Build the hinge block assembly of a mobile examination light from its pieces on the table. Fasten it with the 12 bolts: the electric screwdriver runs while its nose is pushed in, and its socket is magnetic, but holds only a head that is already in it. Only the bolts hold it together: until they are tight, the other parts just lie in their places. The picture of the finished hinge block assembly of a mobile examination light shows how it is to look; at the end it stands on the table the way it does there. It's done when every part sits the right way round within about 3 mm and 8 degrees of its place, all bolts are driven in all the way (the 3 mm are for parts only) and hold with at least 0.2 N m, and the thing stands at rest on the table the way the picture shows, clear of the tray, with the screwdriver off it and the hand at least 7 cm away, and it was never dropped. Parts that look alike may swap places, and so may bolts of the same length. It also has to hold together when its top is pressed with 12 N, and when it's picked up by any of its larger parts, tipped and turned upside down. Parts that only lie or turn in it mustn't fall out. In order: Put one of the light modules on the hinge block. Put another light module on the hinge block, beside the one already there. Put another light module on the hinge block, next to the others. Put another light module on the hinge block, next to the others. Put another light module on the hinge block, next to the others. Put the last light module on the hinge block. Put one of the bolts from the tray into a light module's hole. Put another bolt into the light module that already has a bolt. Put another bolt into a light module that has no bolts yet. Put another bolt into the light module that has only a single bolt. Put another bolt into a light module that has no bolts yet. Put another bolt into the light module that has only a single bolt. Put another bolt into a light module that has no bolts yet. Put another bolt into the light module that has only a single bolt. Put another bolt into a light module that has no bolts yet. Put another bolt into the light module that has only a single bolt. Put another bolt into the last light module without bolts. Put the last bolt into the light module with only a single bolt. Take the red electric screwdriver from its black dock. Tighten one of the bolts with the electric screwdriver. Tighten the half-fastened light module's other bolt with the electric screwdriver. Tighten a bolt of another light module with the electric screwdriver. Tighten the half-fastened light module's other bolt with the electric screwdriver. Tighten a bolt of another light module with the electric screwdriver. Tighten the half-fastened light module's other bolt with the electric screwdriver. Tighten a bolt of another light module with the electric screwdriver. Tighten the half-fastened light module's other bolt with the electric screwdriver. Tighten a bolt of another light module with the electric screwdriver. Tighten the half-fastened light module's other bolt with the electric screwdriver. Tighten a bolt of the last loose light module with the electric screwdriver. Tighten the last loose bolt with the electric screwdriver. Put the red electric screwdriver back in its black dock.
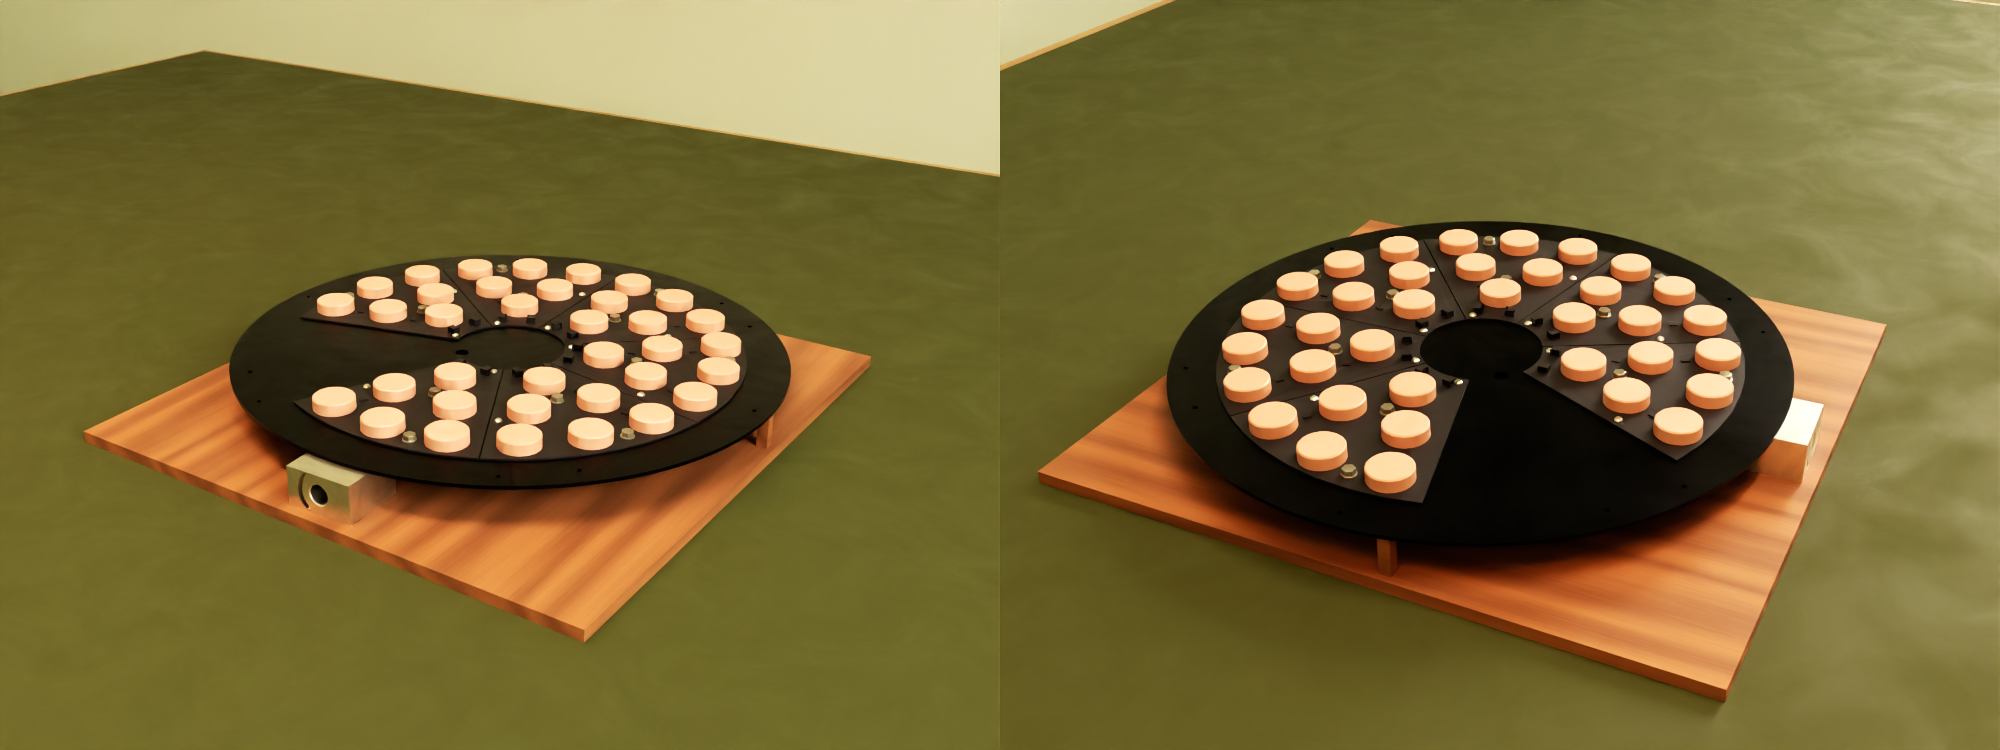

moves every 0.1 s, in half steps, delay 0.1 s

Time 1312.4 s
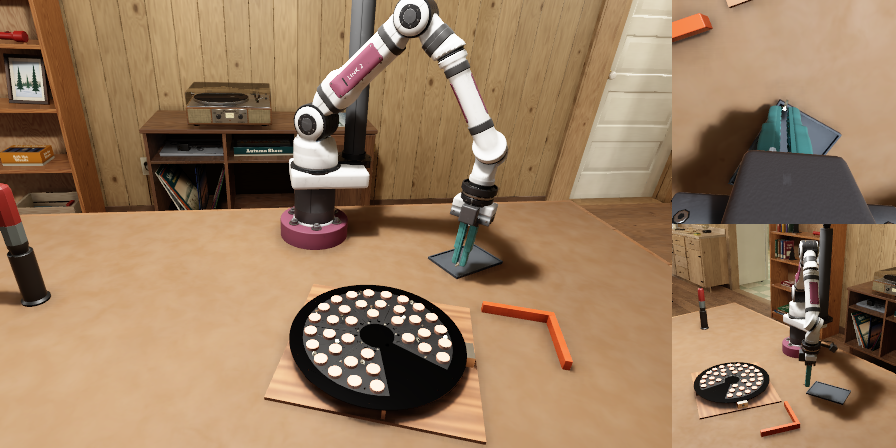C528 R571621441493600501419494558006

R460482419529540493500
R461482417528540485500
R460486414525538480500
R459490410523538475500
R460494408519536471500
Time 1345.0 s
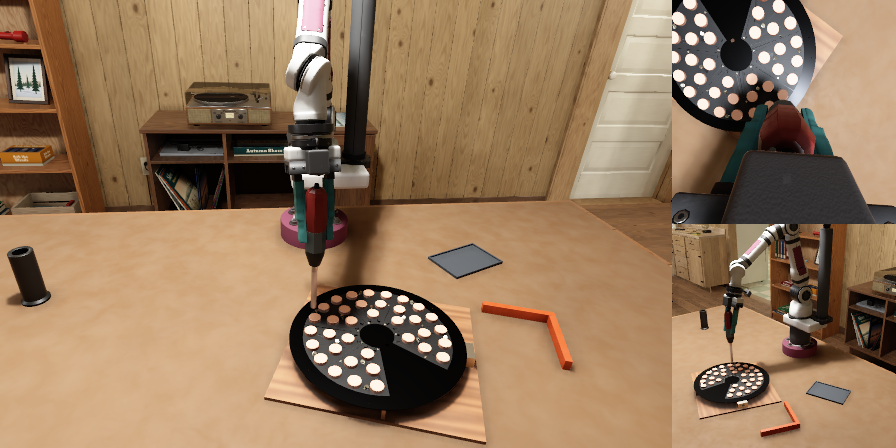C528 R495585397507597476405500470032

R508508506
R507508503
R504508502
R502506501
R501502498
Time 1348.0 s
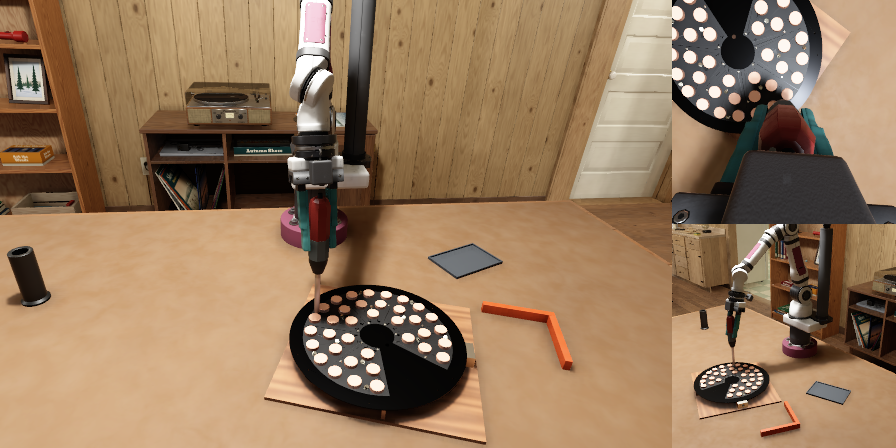C528 R496590398507597475405500470032

R500506500
hold
hold
hold
hold
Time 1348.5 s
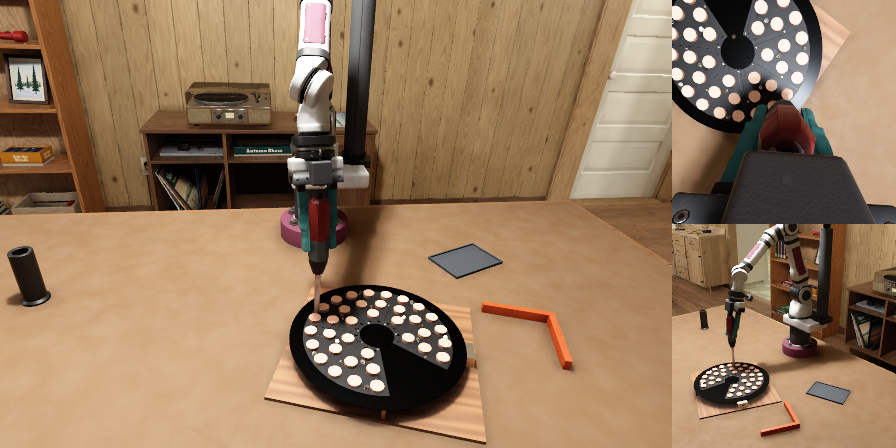C528 R496590398508597476405500470032

R500506500
hold
R500506500
hold
R500506500
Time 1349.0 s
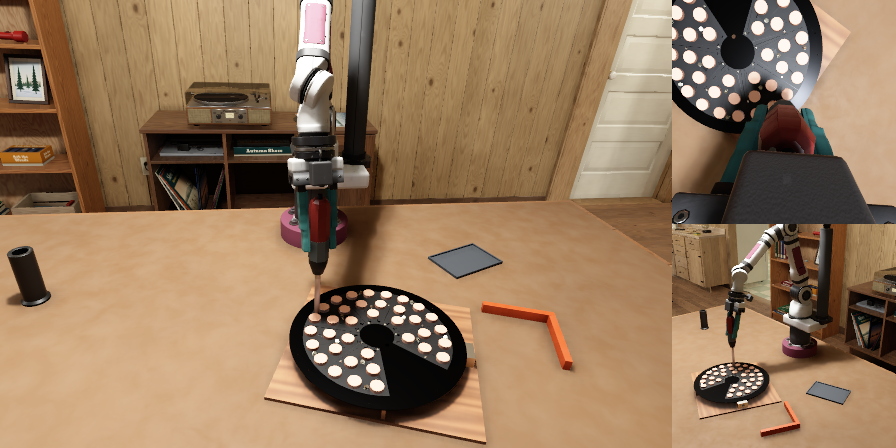C528 R496590398507597476405500470032

hold
hold
hold
hold
R500506500
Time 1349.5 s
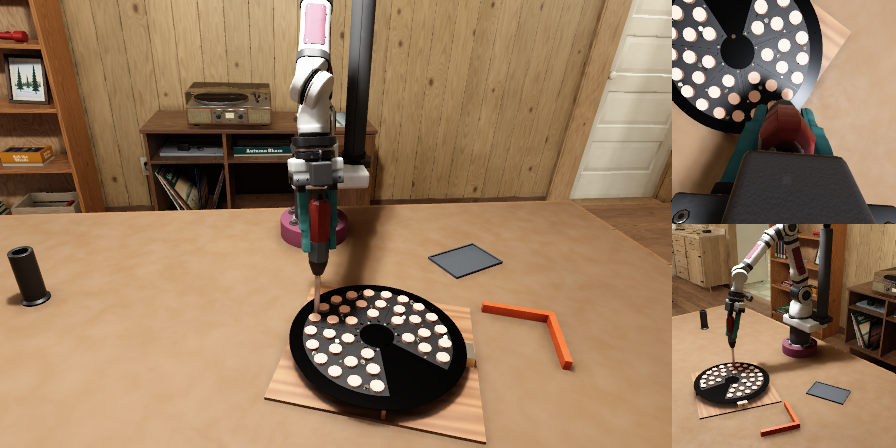C528 R496590398507597476405500470032

hold
hold
hold
hold
hold
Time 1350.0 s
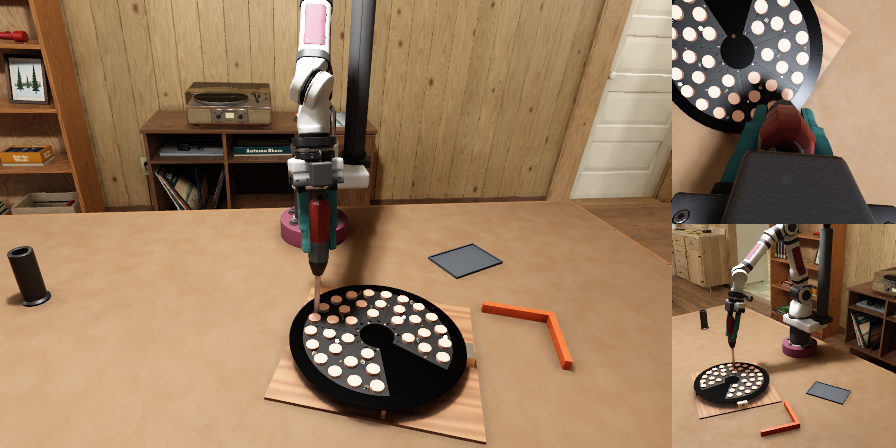C528 R496590398507597476405500470032

hold
hold
hold
hold
R498504499
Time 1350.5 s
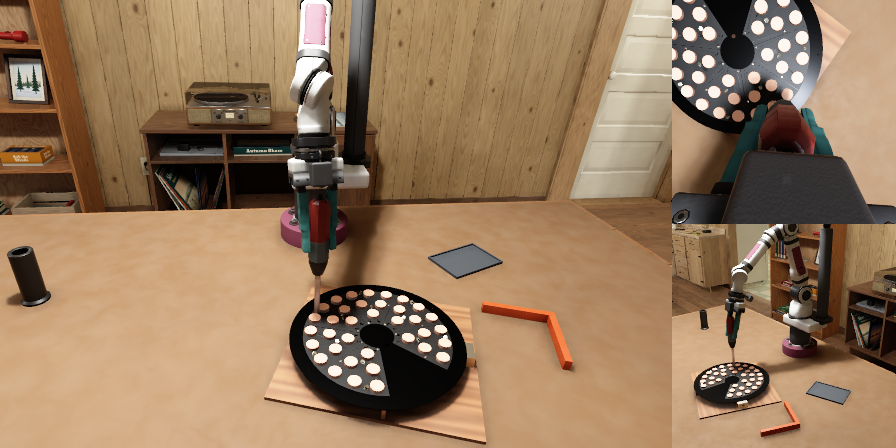C528 R496590398507597476405500470032

R498498499500496500500
R500494500499492502500
hold
hold
hold
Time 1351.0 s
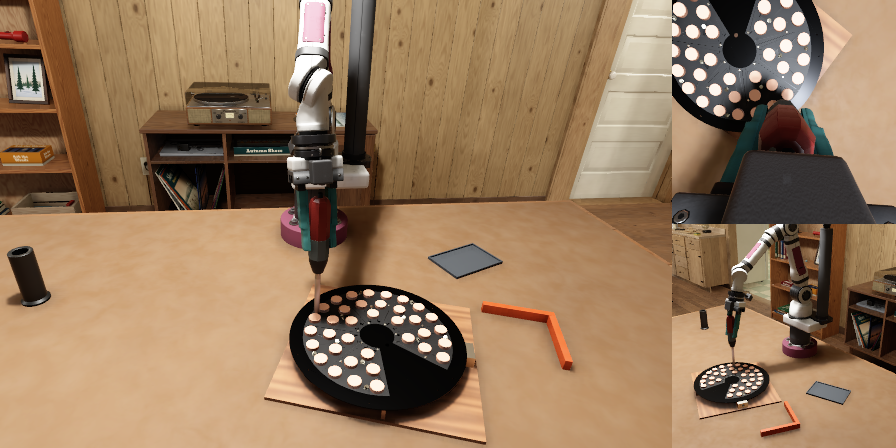C528 R497590398508597476406500466032

hold
hold
hold
hold
hold
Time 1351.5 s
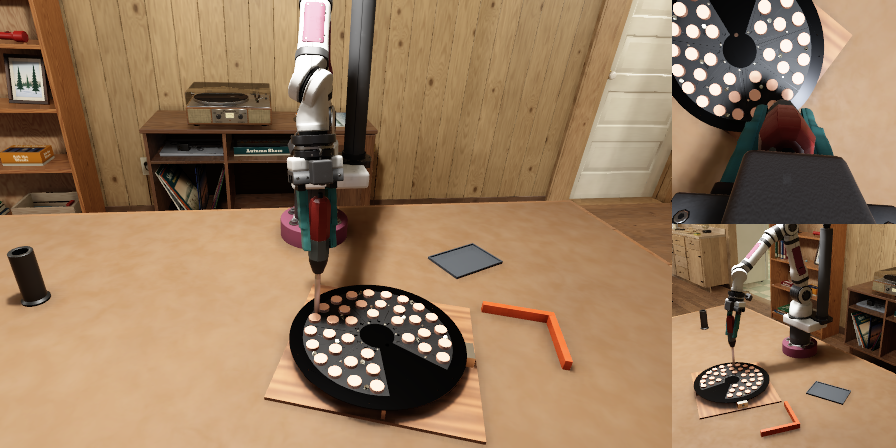C528 R497590398508597476406500466032

R498498499
R498494499
R498492499
R500490500
hold
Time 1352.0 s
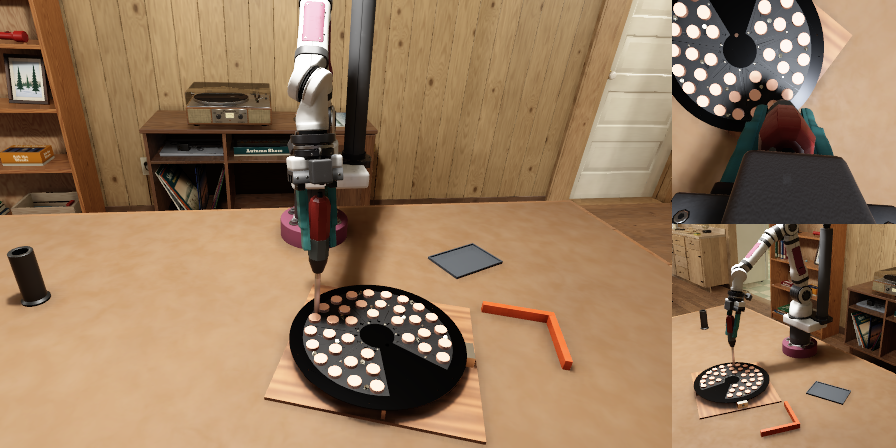C528 R496589398508597476406500466032

hold
hold
hold
hold
hold
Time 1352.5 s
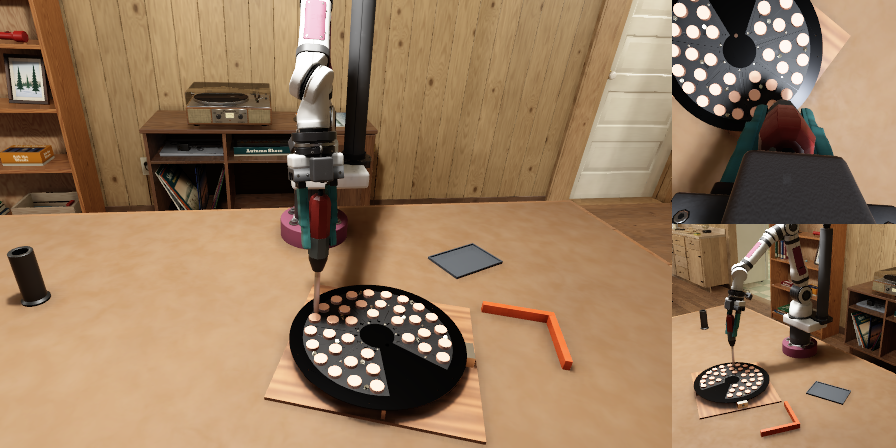C528 R496589398508597476406499466032

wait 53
R500490500
R500482500
R512480496
R528486490500502500500
R537492485498504499500
R540496486498504499500
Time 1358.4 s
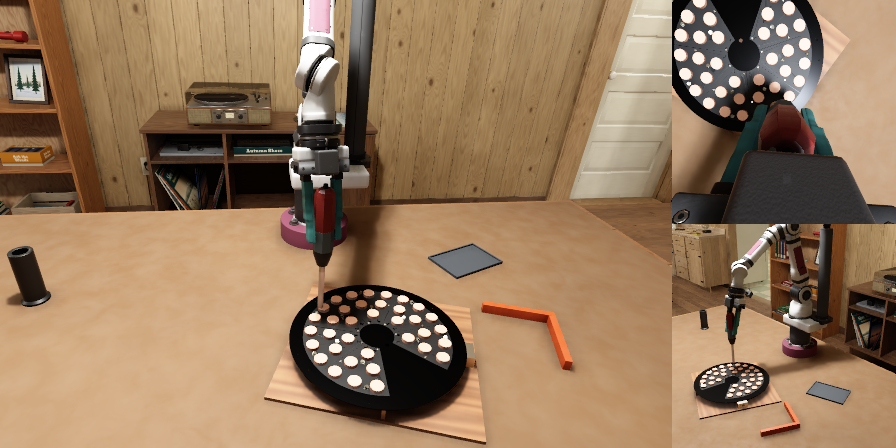C528 R499585397507597476406499467032

R536498487
R525500491501502498500
R515500495
hold
R500498500498500499500
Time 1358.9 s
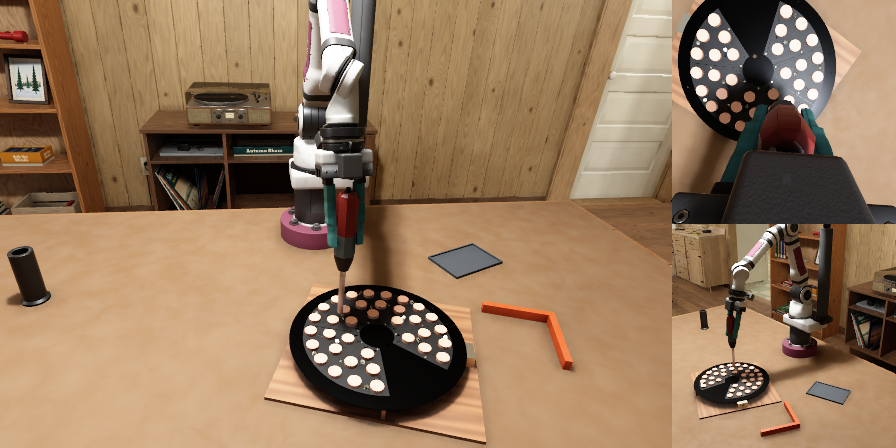C528 R507585394507597475405499469032

hold
hold
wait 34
R502498501
R505502504
R506506507
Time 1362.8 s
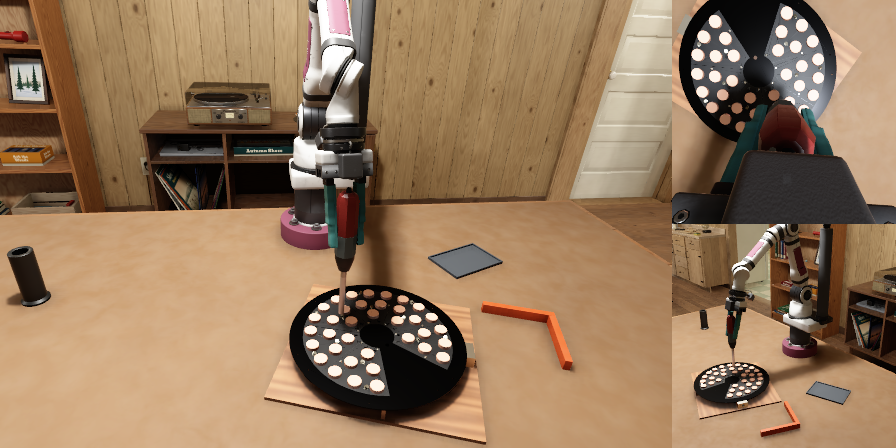C528 R507585394507596475405499469032

R506508507
R505508504
R502506501
R501502498
R501502498
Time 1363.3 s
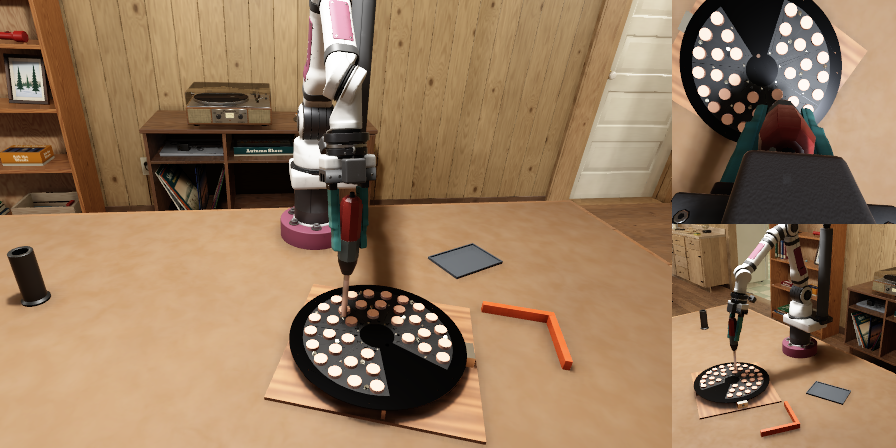C528 R509588395507596475405499469032

R503502499
hold
R501500498
R498500499
R497500503
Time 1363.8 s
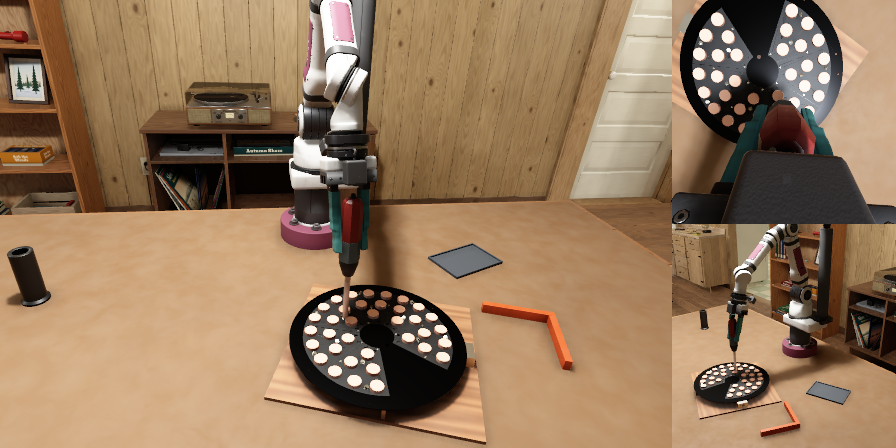C528 R509588395507596475405499469032

R496500505
R496500505
R494500504
hold
R497502503
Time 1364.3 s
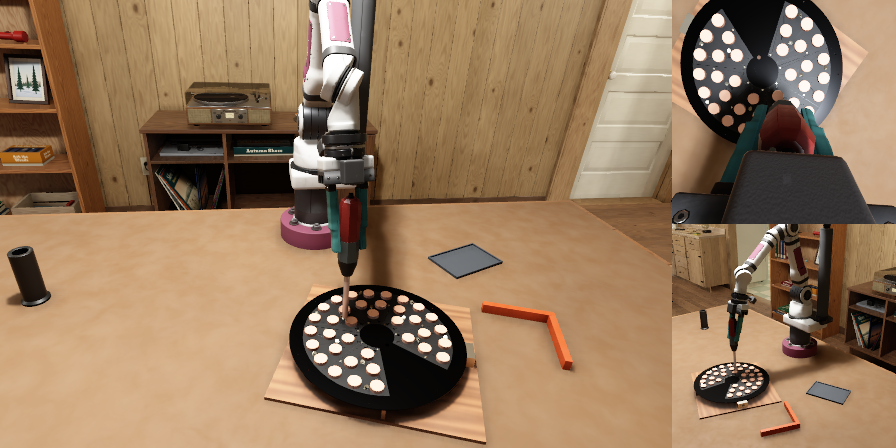C528 R508588395509596473405500469032

R499504502
R499508502
R498510504
R498510504
R497510501
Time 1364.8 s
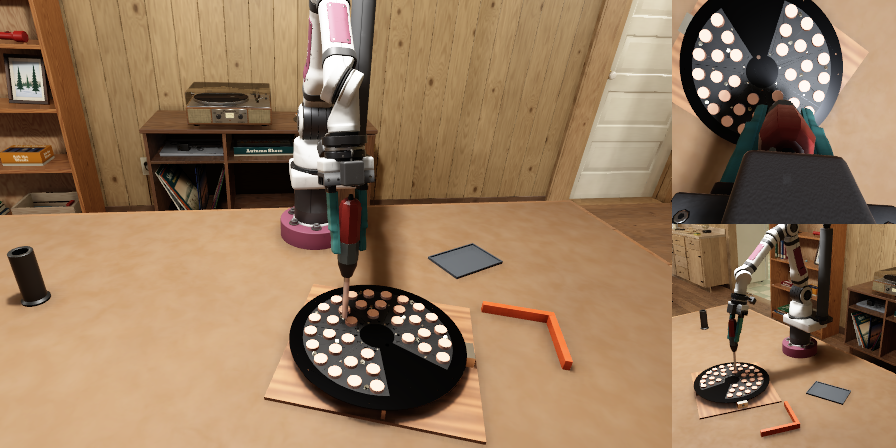C528 R509589395509596473405500469032

hold
hold
R498508504
hold
hold
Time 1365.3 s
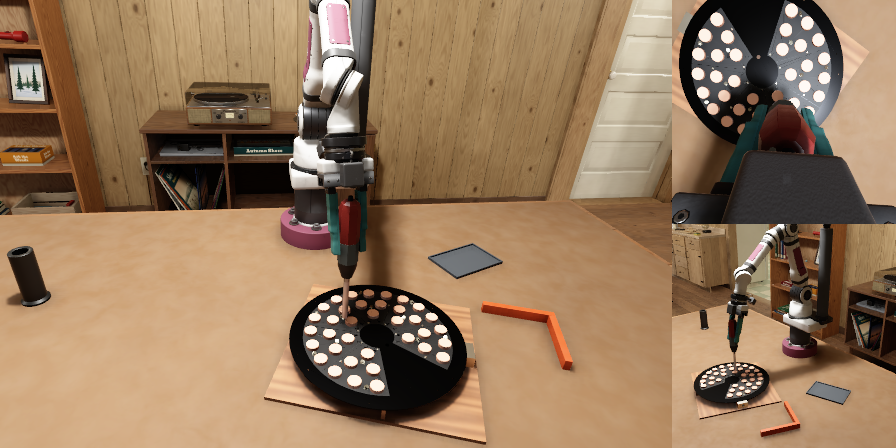C528 R509589395509596474405500469032

R499510502
hold
R498510504
hold
hold
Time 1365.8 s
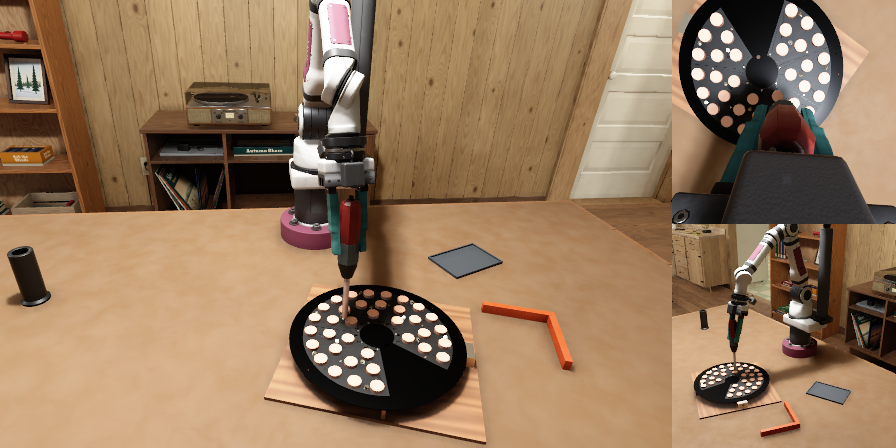C528 R509589395508596473405500470032

hold
hold
R498512504
hold
hold
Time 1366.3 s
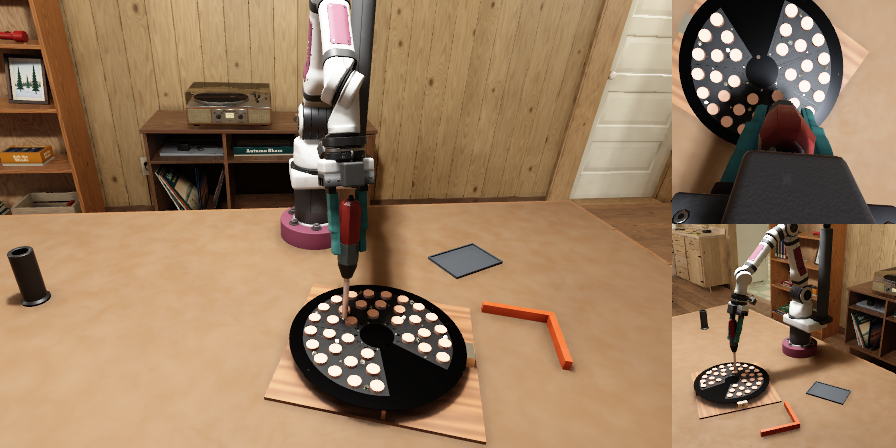C528 R509589395508596473405500469032

R497512501
hold
hold
R498514504
hold
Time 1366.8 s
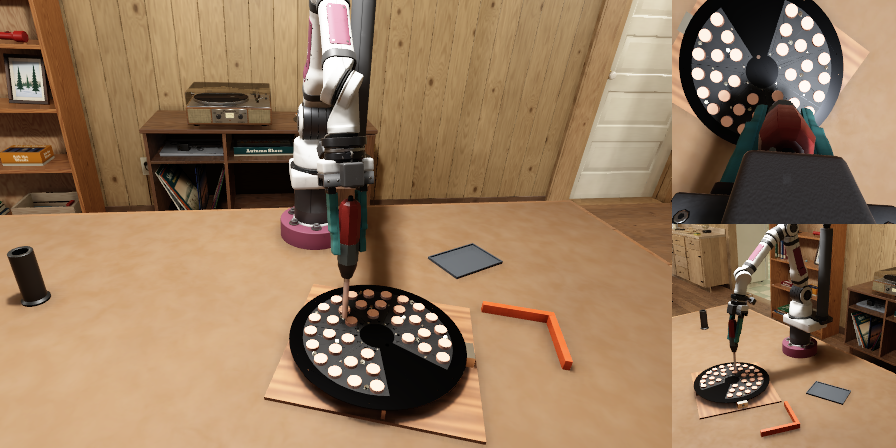C528 R509589395509596474405500469032

hold
hold
hold
hold
hold
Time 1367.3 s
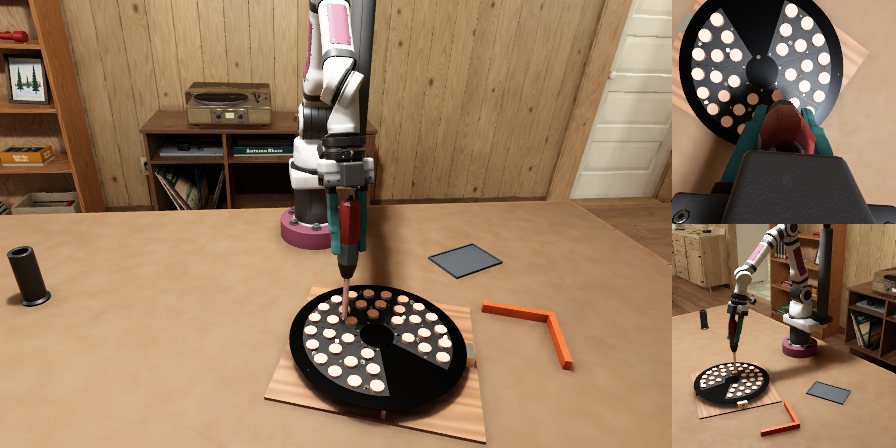C528 R509589395509596473405500469032

hold
hold
hold
hold
hold
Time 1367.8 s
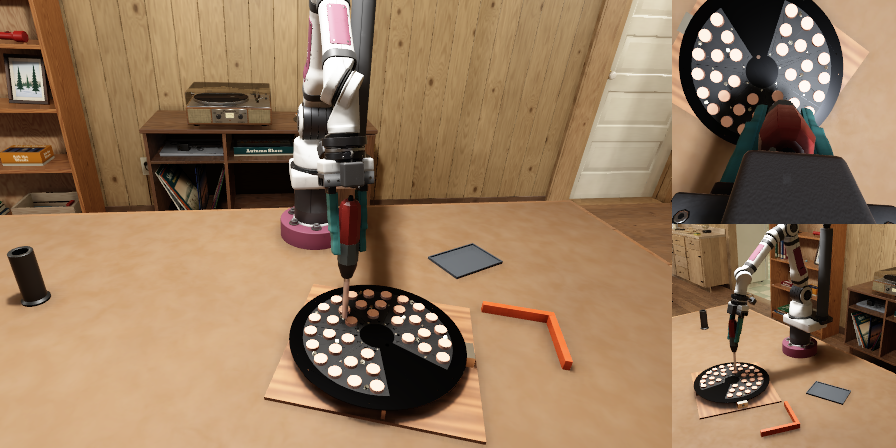C528 R509589395509596473405500469032

hold
hold
hold
hold
R497508503503496503500
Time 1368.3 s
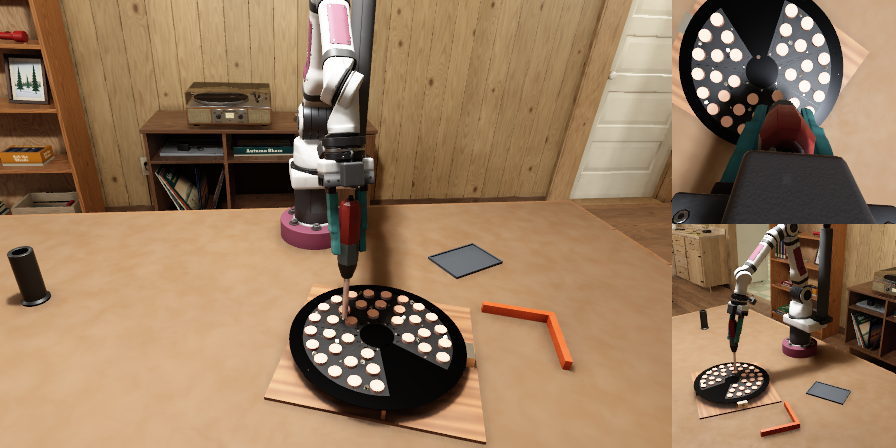C528 R509589395509596473405500469032

R498504504503494503500
R499504502505496504500
hold
hold
hold
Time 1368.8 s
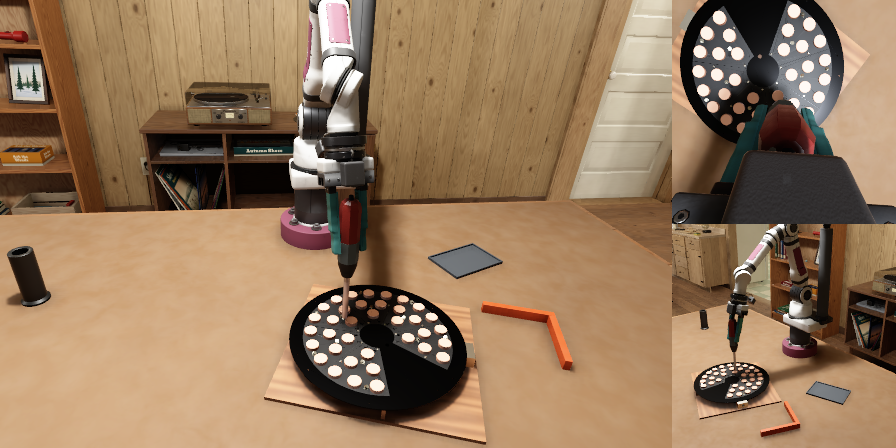C528 R509589395509596474406500467032

hold
hold
hold
hold
hold
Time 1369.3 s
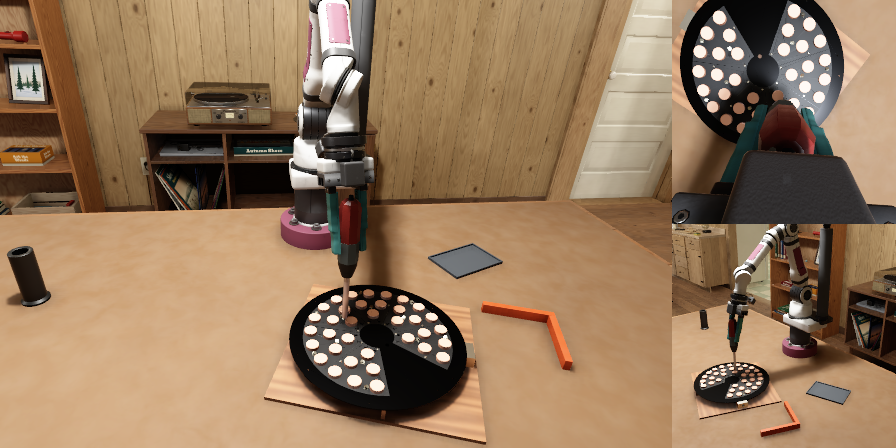C528 R509589395509596474406500467032

R498502504
R498500504
R498500504
R498500504
hold
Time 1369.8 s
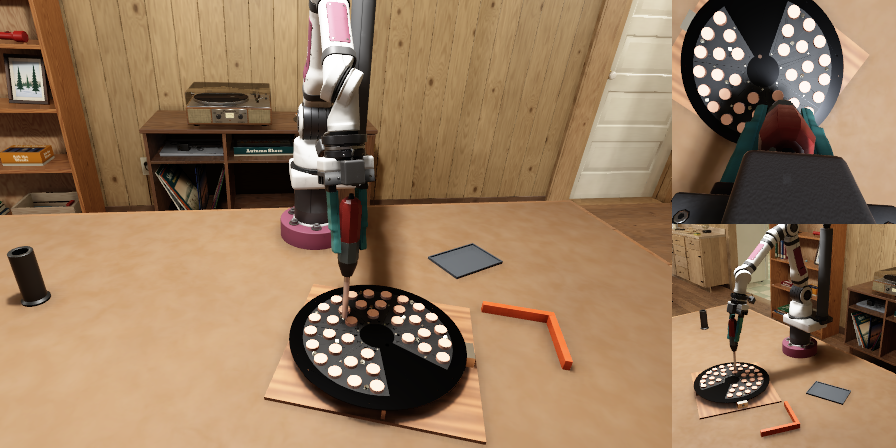C528 R509588395509596474406500467032

hold
hold
hold
hold
hold
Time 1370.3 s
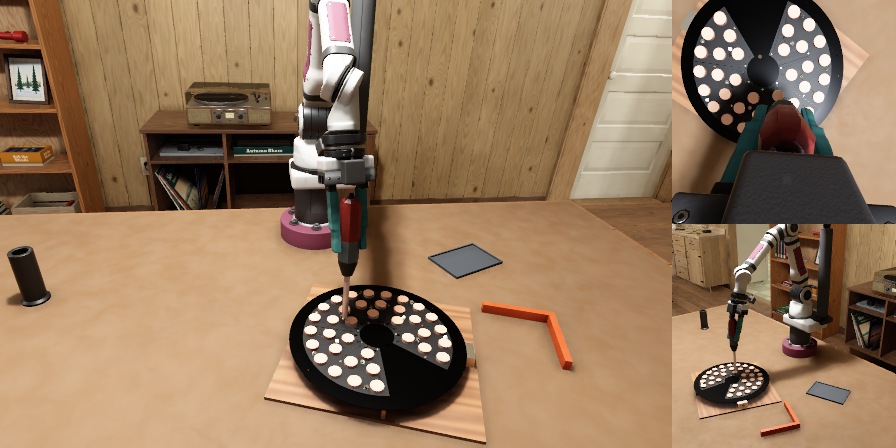C528 R509588395509596474406500467032

hold
hold
R497494503
R499486502
R505484498501502503500
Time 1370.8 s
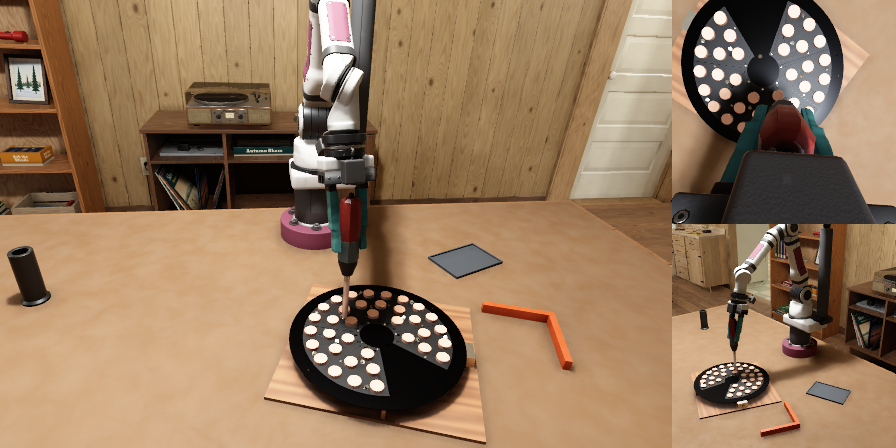C528 R508588395509596475406500467032

R510486496498506499500
R510492498498506499500
R504496500500502500500
hold
hold
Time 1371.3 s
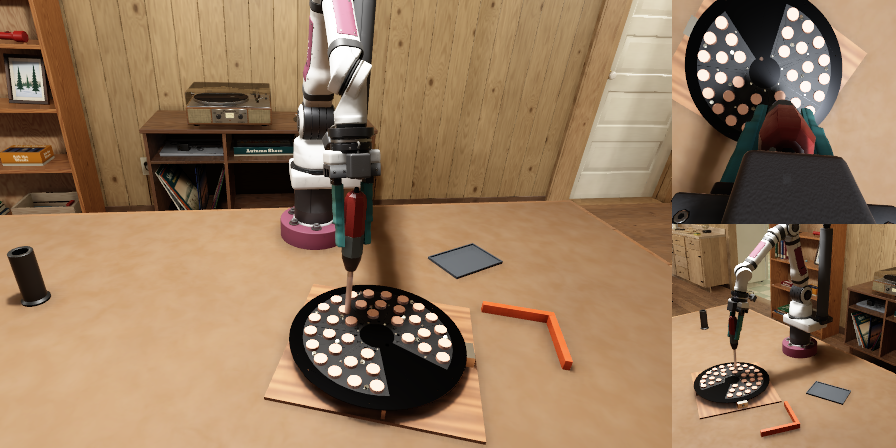C528 R510586395507596475405499470032

hold
hold
hold
hold
hold
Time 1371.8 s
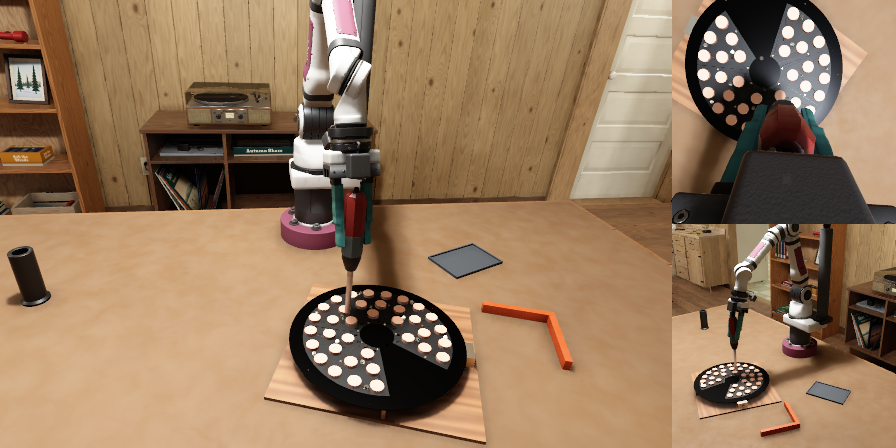C528 R510586395507597475405499470032

hold
hold
hold
hold
hold
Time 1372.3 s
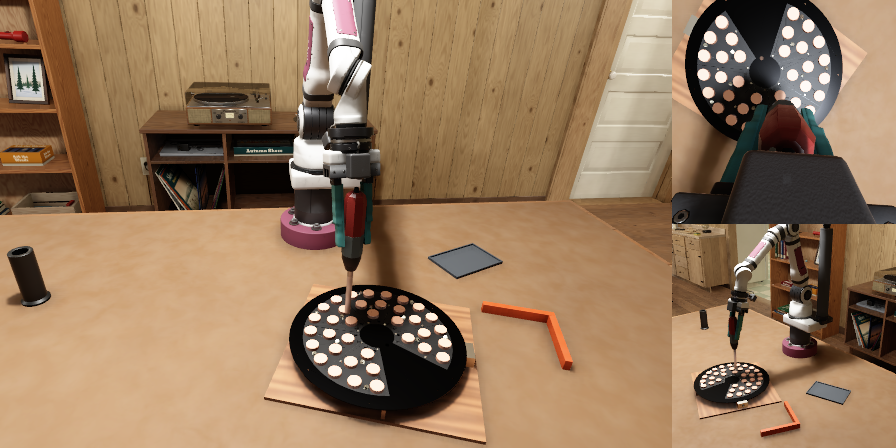C528 R510586395507597475405499470032

hold
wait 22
R498498499
R495502502
R492506503
R492508503
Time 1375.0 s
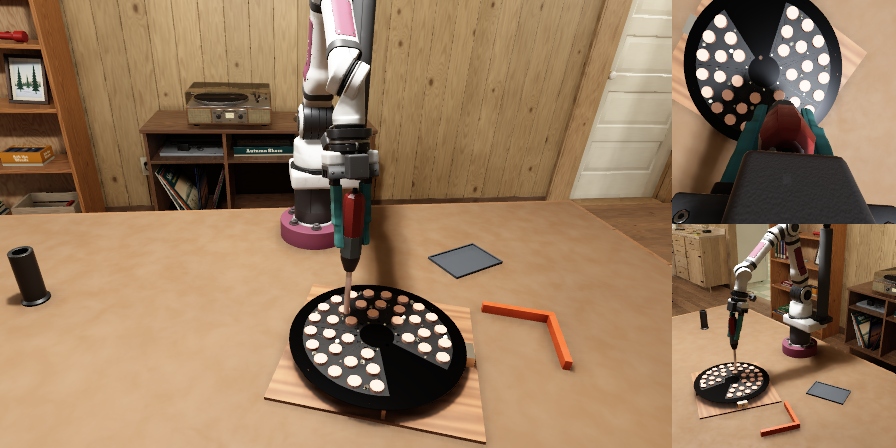C528 R509586395507596475405499469032

R495508502
R500504500
R502502501
R503502499
R503502499
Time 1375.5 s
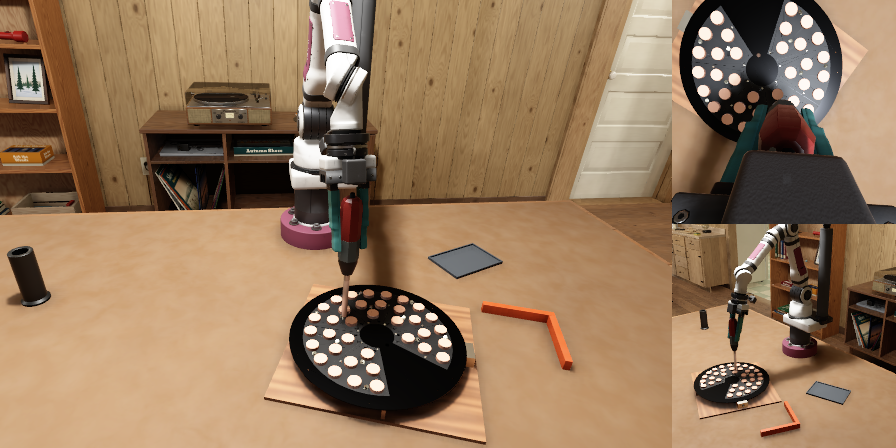C528 R509588395507596475405499470032

R504502500
hold
hold
R498502499
R497502501
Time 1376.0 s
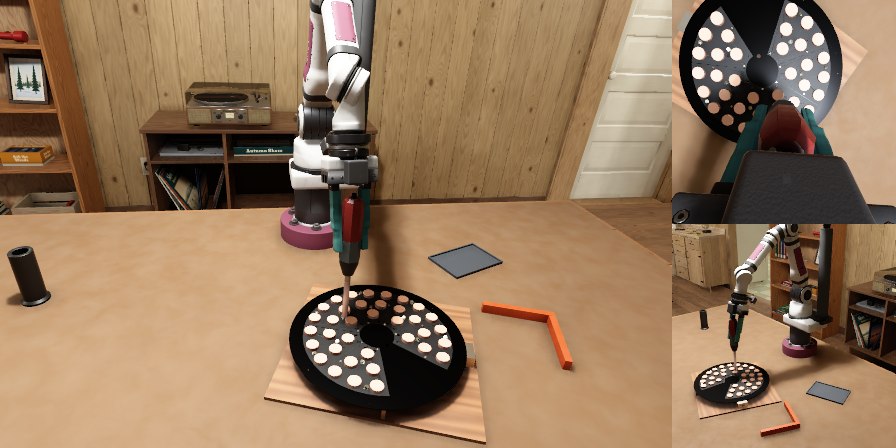C528 R509588395507596475405498469032

R495502502
hold
R497502501
hold
R500504500
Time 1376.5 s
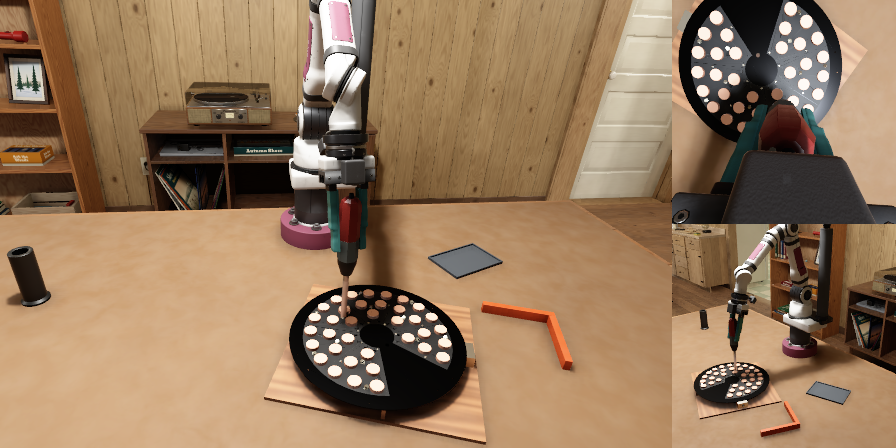C528 R508588395507596474405499470032

R500508500
R500508500
R500508500
R500510500
hold
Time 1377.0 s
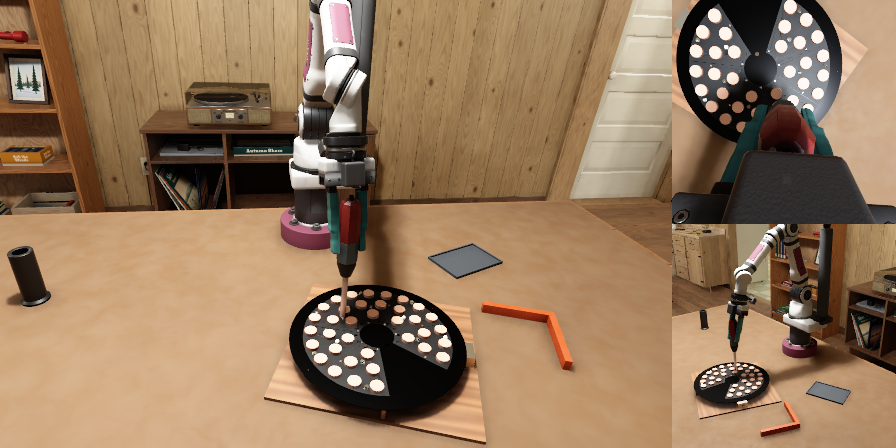C528 R508589395507596474405499469032

hold
hold
R500506500
hold
hold
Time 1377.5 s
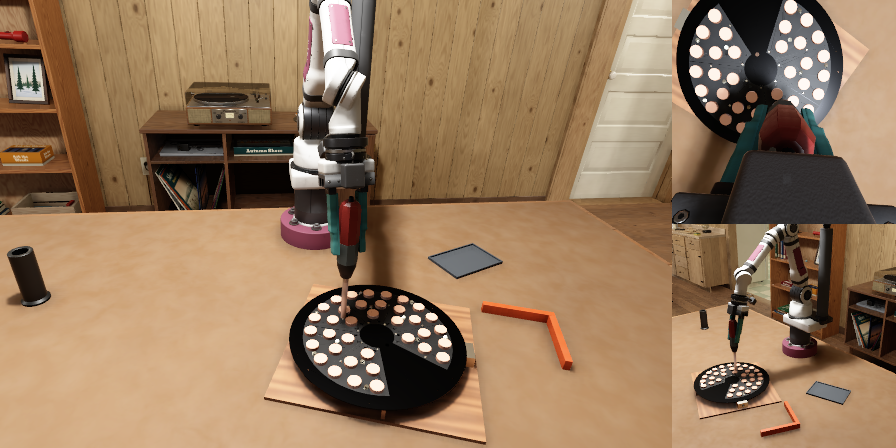C528 R508590395507596475405499469032

R499506502
hold
hold
R500506500
hold
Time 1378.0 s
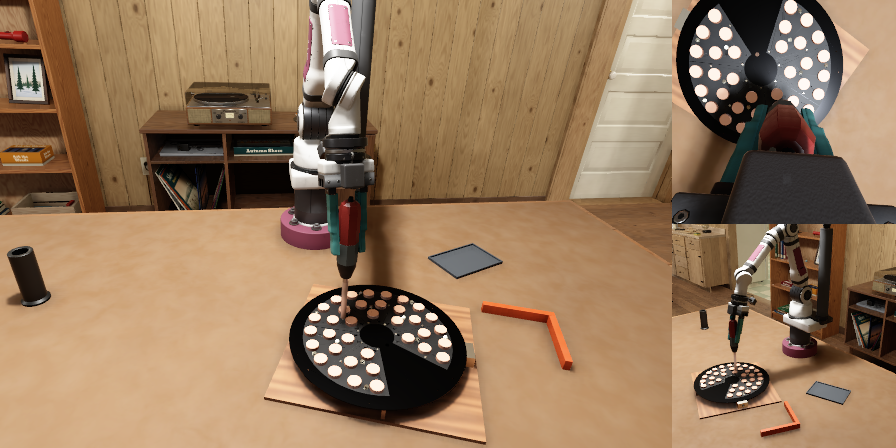C528 R508590395507596474405499469032

R502506501
hold
R500506500
hold
hold
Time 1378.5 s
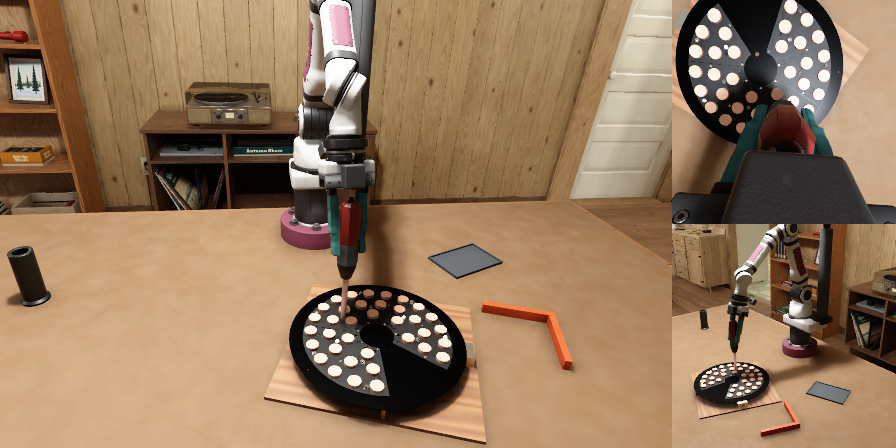C528 R508590395507596475405499469032

hold
R500506500
hold
R500506500
hold
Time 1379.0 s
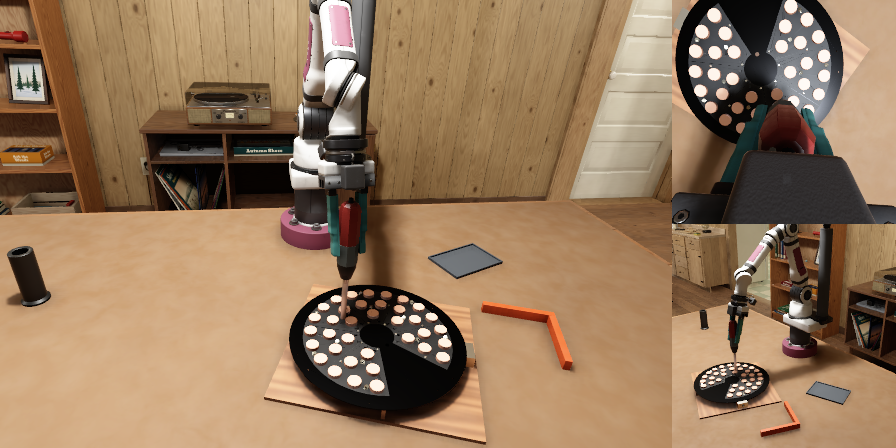C528 R508590395507596475405499469032

hold
hold
hold
hold
hold
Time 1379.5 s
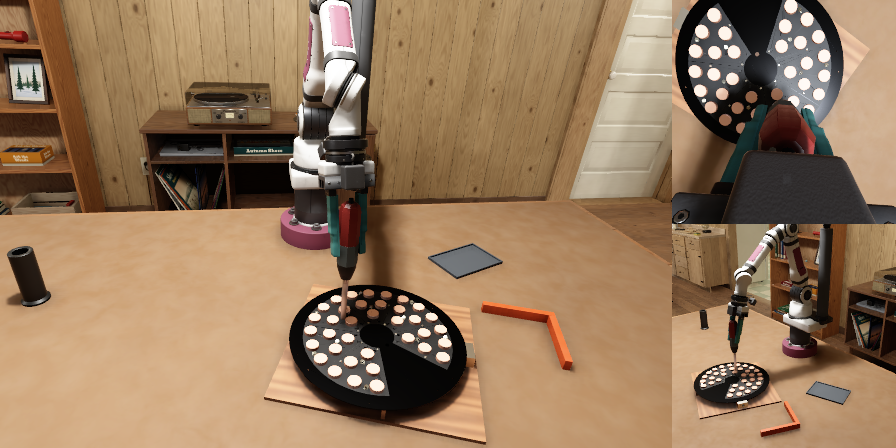C528 R508590395507596475405499469032

hold
hold
hold
hold
hold
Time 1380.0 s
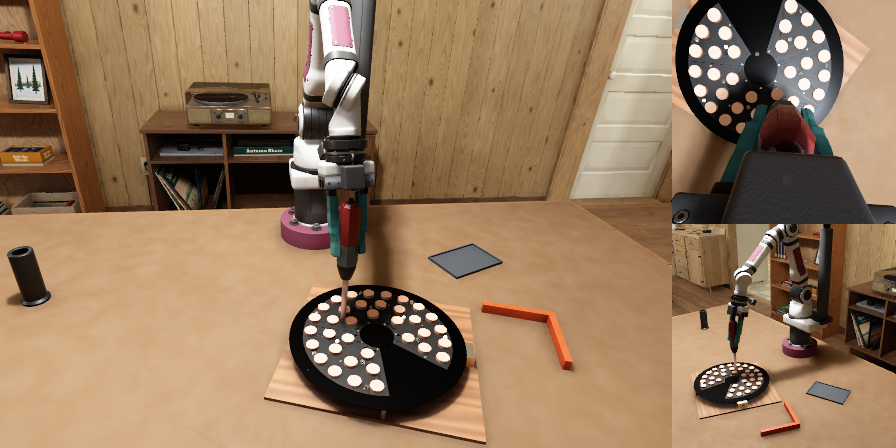C528 R508590395507596475405499469032

hold
hold
hold
R500500500500496500500
R500494500500494500500
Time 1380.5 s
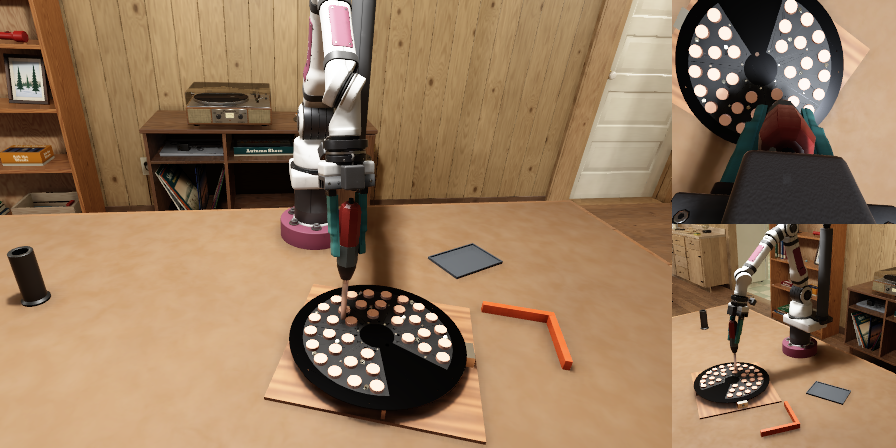C528 R508590395507596475405499469032

R500496500500496500500
hold
hold
hold
hold
